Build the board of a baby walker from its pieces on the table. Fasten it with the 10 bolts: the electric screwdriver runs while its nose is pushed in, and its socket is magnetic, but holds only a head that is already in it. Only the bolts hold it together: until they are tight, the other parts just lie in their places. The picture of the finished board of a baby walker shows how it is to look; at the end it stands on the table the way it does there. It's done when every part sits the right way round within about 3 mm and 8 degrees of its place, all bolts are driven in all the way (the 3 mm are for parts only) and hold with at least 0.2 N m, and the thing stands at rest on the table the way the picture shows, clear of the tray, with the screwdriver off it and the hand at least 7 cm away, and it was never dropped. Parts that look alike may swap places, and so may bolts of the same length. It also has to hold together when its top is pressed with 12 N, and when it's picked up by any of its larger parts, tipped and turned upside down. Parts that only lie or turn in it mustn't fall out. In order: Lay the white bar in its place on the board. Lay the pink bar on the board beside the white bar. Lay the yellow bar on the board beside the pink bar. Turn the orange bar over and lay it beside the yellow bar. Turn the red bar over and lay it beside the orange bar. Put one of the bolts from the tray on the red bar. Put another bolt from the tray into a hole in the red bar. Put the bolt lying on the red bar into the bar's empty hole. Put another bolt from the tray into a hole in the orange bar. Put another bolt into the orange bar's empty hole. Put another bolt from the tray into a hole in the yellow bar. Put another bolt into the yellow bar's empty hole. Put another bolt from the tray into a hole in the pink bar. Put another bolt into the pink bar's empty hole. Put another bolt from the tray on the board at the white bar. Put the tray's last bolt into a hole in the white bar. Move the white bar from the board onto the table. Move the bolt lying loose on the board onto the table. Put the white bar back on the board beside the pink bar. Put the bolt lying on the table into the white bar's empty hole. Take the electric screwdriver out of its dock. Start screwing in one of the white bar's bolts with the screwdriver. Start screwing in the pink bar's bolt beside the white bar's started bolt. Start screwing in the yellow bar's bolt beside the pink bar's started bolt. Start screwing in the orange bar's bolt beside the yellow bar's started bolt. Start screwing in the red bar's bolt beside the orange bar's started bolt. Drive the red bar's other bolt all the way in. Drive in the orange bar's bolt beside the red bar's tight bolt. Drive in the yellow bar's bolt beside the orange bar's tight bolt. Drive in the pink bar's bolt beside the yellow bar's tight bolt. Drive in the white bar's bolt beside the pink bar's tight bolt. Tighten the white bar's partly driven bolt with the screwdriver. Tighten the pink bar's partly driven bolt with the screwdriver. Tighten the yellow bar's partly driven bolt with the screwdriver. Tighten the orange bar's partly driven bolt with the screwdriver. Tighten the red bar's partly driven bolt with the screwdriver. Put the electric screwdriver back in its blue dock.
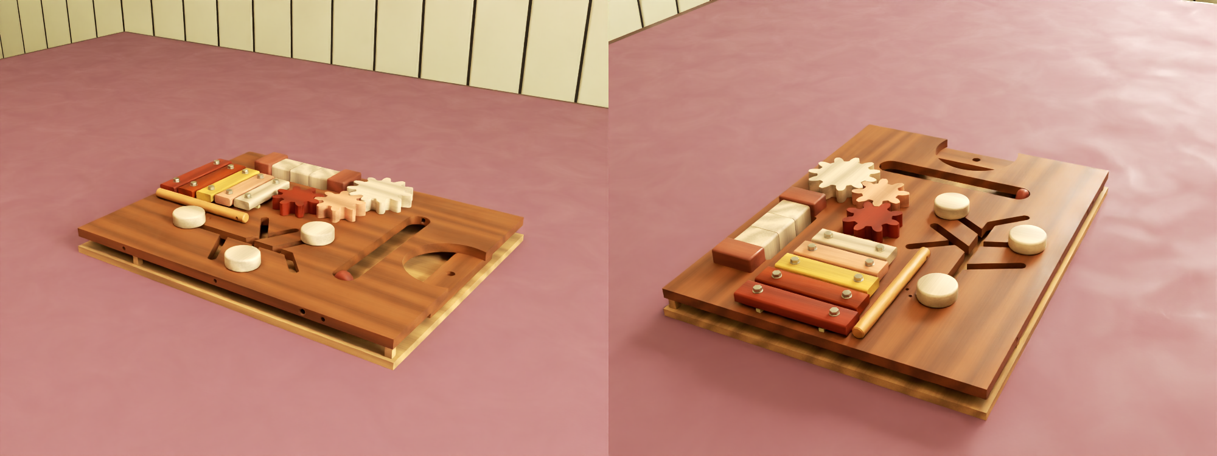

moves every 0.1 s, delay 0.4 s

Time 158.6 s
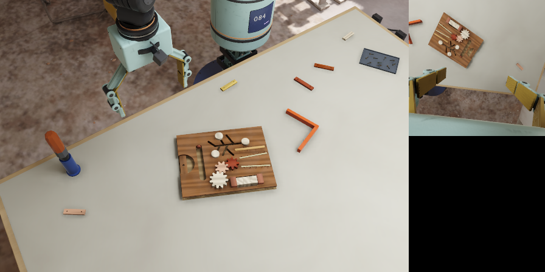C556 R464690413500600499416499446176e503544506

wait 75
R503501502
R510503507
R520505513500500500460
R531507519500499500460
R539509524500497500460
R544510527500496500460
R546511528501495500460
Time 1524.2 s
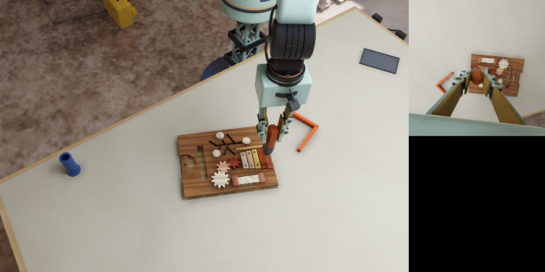C556 R547718403500600494401500490033e549538476

hold
hold
R500503501
hold
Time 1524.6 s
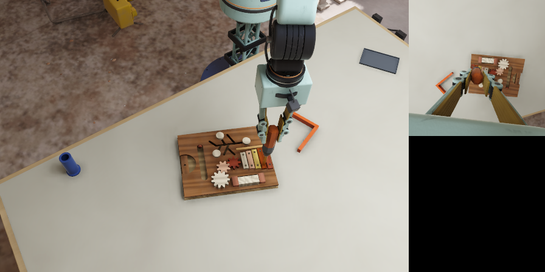C556 R547719403500600494401500490033e549539476

R500503500
R501503500
hold
R500503501
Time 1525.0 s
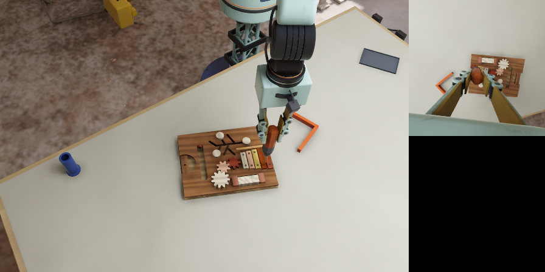C556 R547719403500600494401500490033e549539476

hold
R500504500
hold
hold
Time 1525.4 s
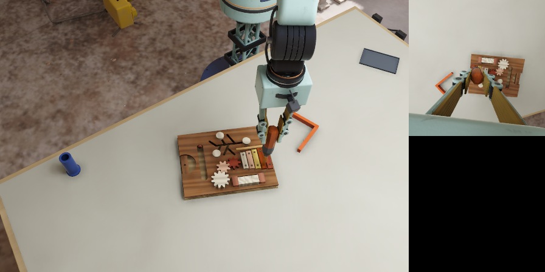C556 R547719403500600494401499490033e549539476

hold
R501504501
R501504501
hold
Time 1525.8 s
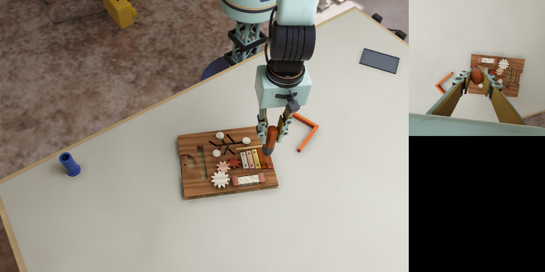C556 R547719402500600494401499490032e549539476

hold
hold
hold
R500503501
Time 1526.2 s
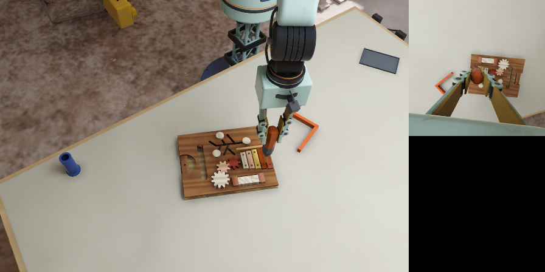C556 R547720402500600494401499490033e549539476

R500505501
R500504501
R500503501
hold
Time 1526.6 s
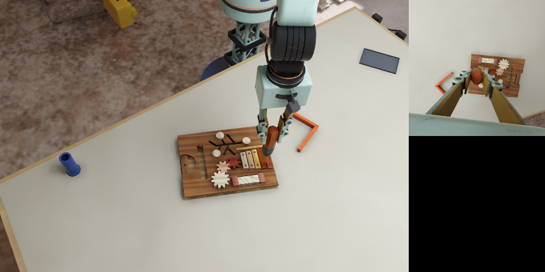C556 R547720403500600494401499490033e549539476

R500504501
hold
hold
hold
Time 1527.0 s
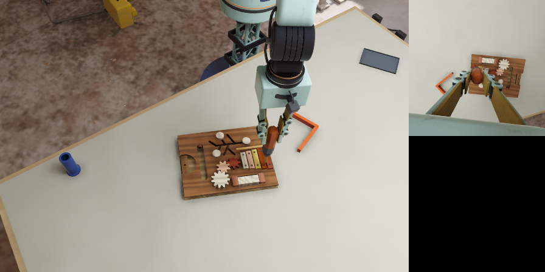C556 R547720403500600494401500490033e549539476

hold
R500503500
hold
hold
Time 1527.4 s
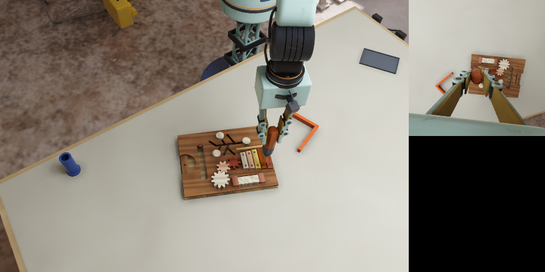C556 R548720403501600494401500489033e549539475

hold
hold
hold
hold
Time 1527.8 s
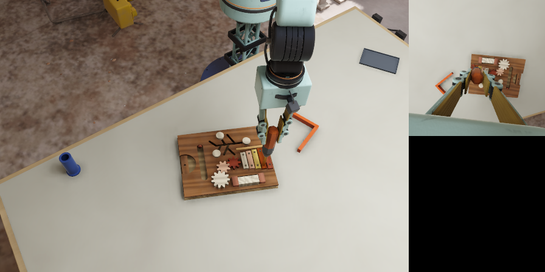C556 R547720403500600494401500490033e549540475

R500504501
hold
hold
R500503500
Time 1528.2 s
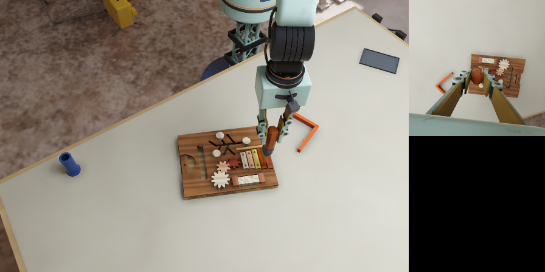C556 R547720403500600494401500490033e549539475

hold
hold
hold
hold
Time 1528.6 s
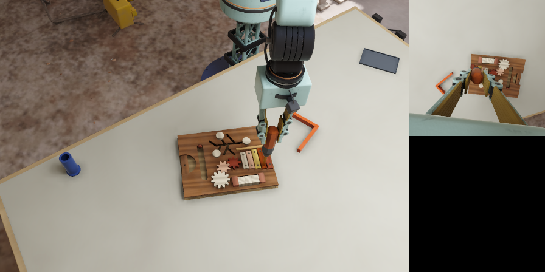C556 R547720403500600494401500490033e549539475

hold
hold
R500504501
hold
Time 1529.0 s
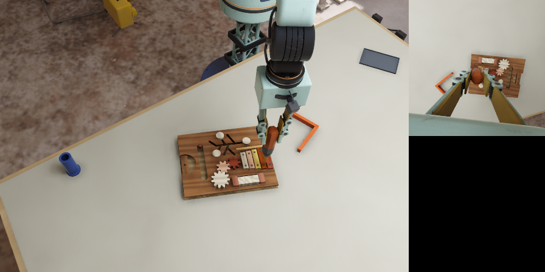C556 R547720403500600494401500490033e549539475

hold
hold
hold
hold
hold
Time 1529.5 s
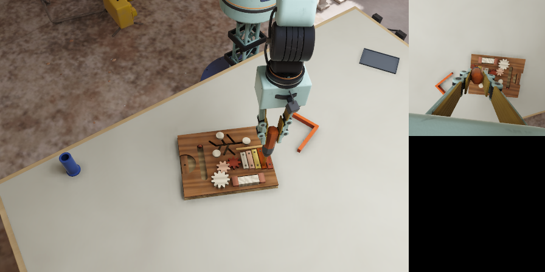C556 R547720403500600494401500490033e549540475

hold
hold
hold
hold
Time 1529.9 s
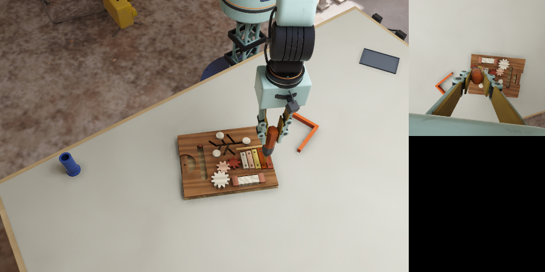C556 R547720403500600494401500490033e549540475

hold
hold
hold
hold
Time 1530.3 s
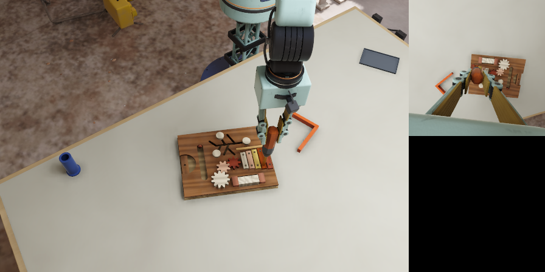C556 R547720403501600494401500490033e549540475

R500500500
R500495501
R503491501
R507490501
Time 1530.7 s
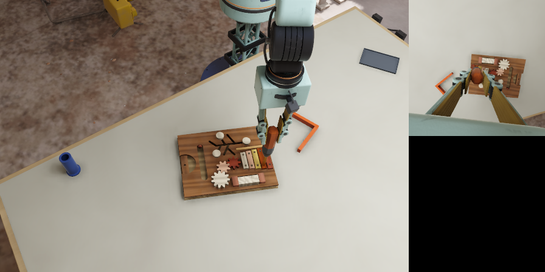C556 R547720403501600494401500490033e549539475

R510489500
R511494499
R509500500
R506501501
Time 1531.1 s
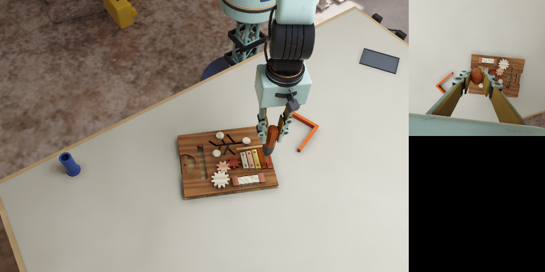C556 R548719403500600494401500490033e549538476

R503500501
hold
R500499500
hold
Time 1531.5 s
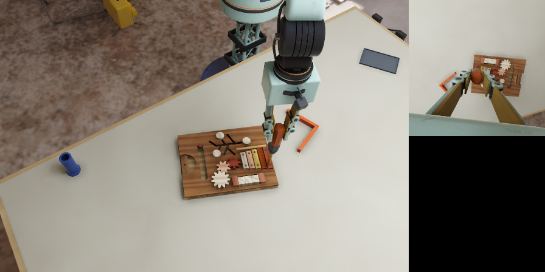C556 R552716403500600495401500490033e552537477

hold
hold
hold
hold
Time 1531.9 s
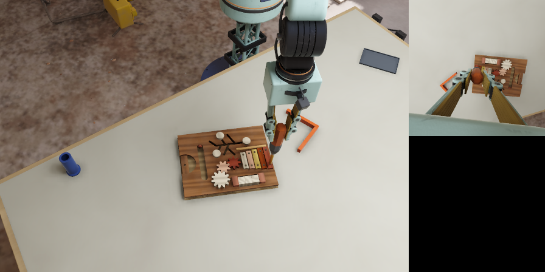C556 R553717403500600494401500490033e553537477

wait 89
R500499499
R500500499
hold
R500500501
R500500501
hold
hold
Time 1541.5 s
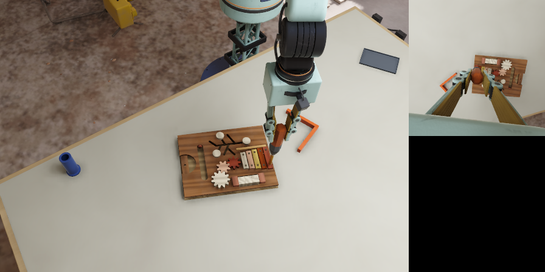C556 R552717402500600495401500490033e552538477

R500499500500496500500
R500499500500488500500
R500499500500482499500
R500499500500481499500
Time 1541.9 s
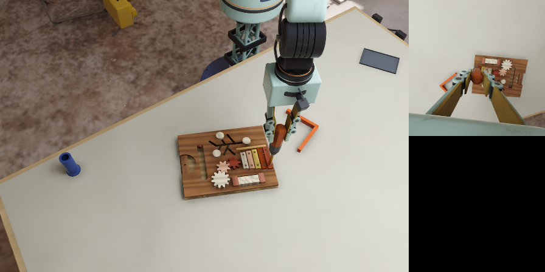C556 R552718403500600494401500490033e552538477

R500499500500481499500
R500499500500481500500
R500498500500486500500
R500498500500493500500
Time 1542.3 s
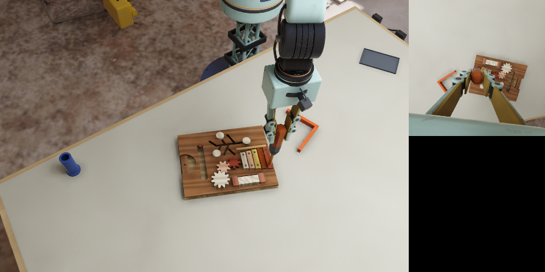C556 R553718403501600495403500475033e552538476

R500498500500503500500
R500499500500512500500
R501500500500518500500
R500501501500520501500
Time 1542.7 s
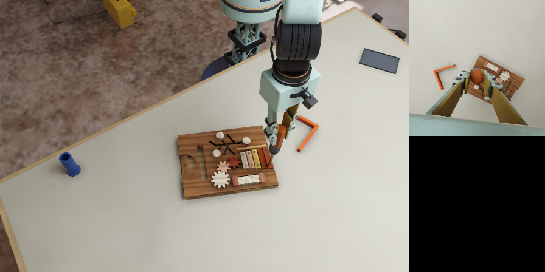C556 R553718403503600495412500452033e551538476

R500501501500519501500
R500501501500519500500
R500500500500514500500
R500499500500507500500
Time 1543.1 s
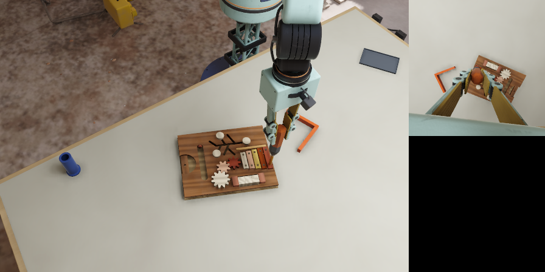C556 R552718403503600495407501464033e551538476

hold
R500501500
R500500499
hold
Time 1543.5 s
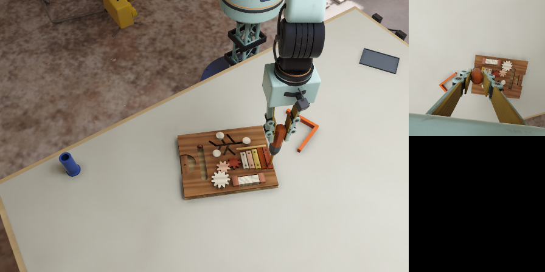C556 R552718403501600494401500489033e552538476

hold
hold
hold
hold
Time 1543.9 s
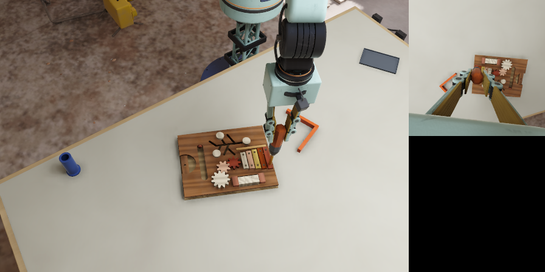C556 R552718403500600494400499490033e553538476

R500500500
hold
hold
hold
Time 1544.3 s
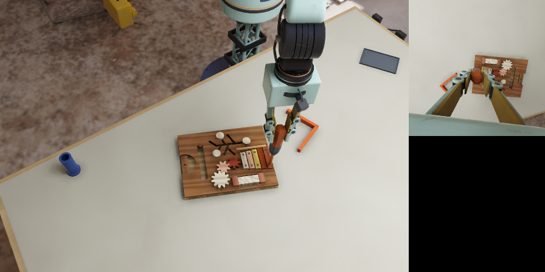C556 R552718403501600494400500490033e552538476

hold
R500502500
R500503500
hold
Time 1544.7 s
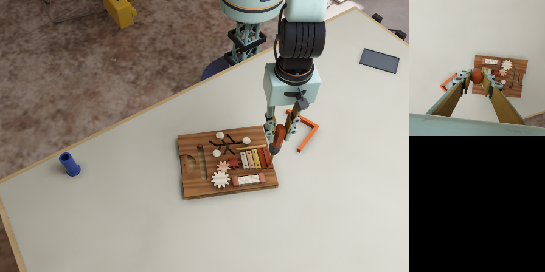C556 R553718403501600494400500490033e552538477

R500502500
hold
R500503500
hold
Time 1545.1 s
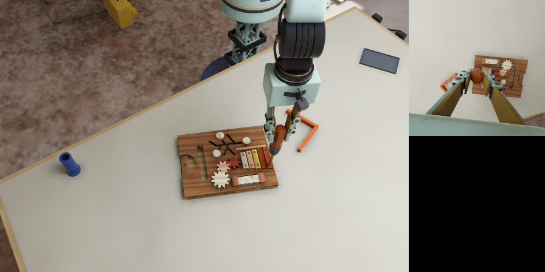C556 R553718403501600494400500490033e552538476

hold
R499503500
R500503500
hold
